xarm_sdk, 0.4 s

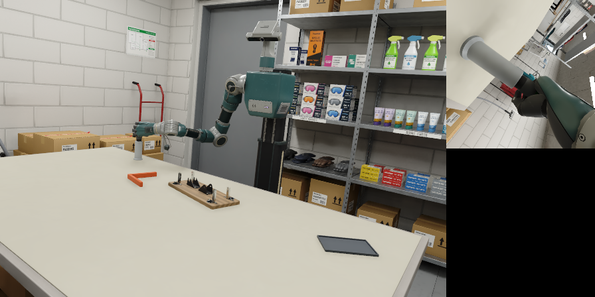R 375 -588 141, -19 -98 -11, 98 -18 -8, 0, tips 35 64 103, 20 38 69, 6 37 68, -10 34 61, -23 33 58. Base. Camera 1576 882 420, -80 -58 -18, -60 80 9
arm.set_servo_cartesian([375.1, -587.6, 140.7, -144.1, 81.9, 115.4])
arm.set_gripper_position(0)
arm.move_thumb(35.0, 63.7, 103.3)
arm.move_index(20.0, 38.4, 69.2)
arm.move_middle(5.6, 37.4, 67.7)
arm.move_ring(-9.5, 34.2, 61.3)
arm.move_little(-22.9, 33.3, 58.4)
base.move(0.0, 0.0, 0.0)

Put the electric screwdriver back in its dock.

arm.set_servo_cartesian([374.5, -587.5, 140.7, -143.4, 81.7, 116.2])
arm.set_gripper_position(778)
arm.move_thumb(20.1, -7.1, 124.8)
arm.move_index(21.4, 103.4, 124.8)
arm.move_middle(4.4, 103.2, 125.3)
arm.move_ring(-12.6, 99.6, 123.6)
arm.move_little(-29.0, 92.6, 107.9)
base.move(-0.1, 0.1, 0.0)
